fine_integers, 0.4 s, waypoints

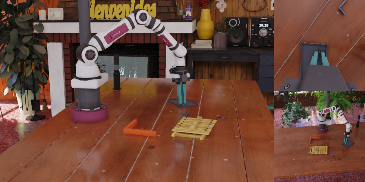R 395 264 21, 8 -12 -99, -85 -53 0, 11. Camera 556 -1611 514, -20 95 -23, 98 20 -1
39517,26354,2126,26811,-14886,1954,1112

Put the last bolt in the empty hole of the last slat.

39475,26337,1648,26831,-14860,1957,1112
